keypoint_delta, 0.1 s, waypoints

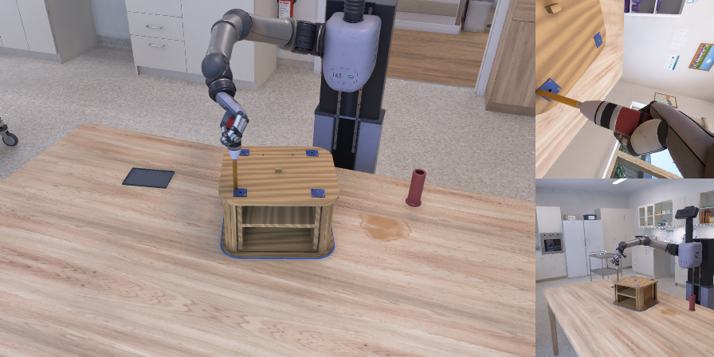R -91 569 994, -32 67 -67, 88 -5 -48, 0, tips 11 41 101, 17 40 102, 2 39 103, -10 40 102. Base. Camera 912, 0 56 83, 100 -1 0

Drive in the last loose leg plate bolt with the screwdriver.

R500489500501500500501500500t512525485i499479486m502494496r500500500 B500500500
